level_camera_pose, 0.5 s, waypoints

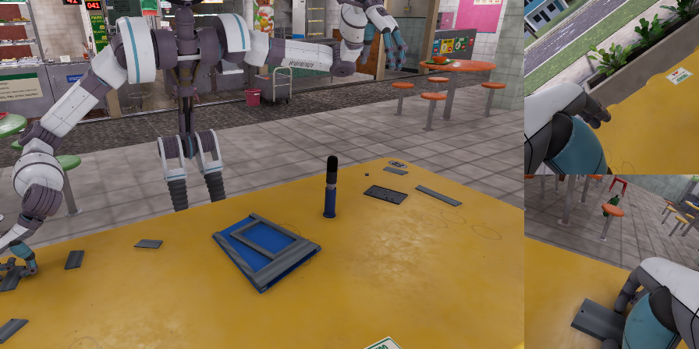R -753 698 833, 3 99 -16, -96 -2 -26, 27, tips 24 25 133, 25 91 135, 9 55 93. L 367 159 1192, 0 100 0, -43 0 90, 119, tips 21 14 152, 30 -130 154, 6 -130 154. Base. Camera 1458, -1 42 91, 100 3 0
R312675458503599484404498474027t500500500i500500500m500500500 L592540548500600500457500590119t500500500i500500500m500500500 B500500500

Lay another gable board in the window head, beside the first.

R312677459503599484404498474027m500499499
